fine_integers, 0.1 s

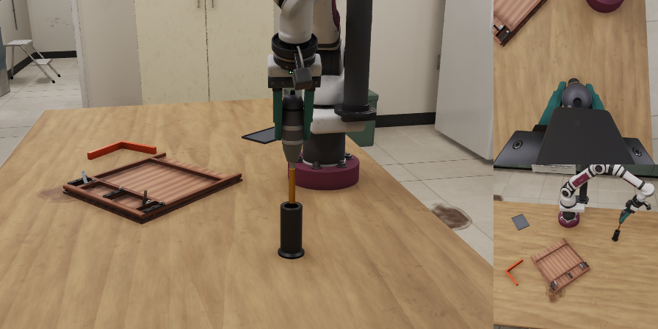R 156 361 985, -6 -35 -94, -99 17 0, 35. Camera 360 1285 1254, -13 -94 -33, -99 14 -2
15606,36078,98504,18352,-21788,3354,3519

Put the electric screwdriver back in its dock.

15568,36067,96280,18353,-21784,3356,56
